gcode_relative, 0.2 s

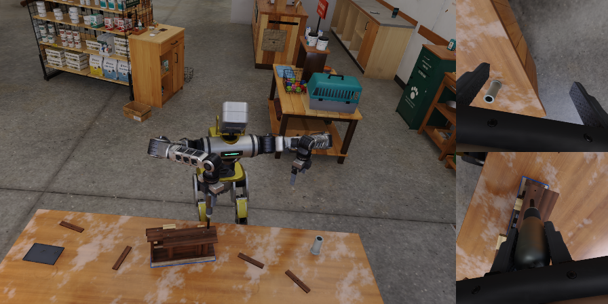R 451 -176 344, 0 0 -100, 87 50 0, 34. L 299 302 300, 0 1 -100, -64 76 1, 110. Base. Camera 1449 -395 1346, -78 22 -58, 22 97 8

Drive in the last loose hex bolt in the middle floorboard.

T1 G91 G1 X0.4 Y-0.7 Z-1.5 A0.0 B0.0 C0.0 S24.3
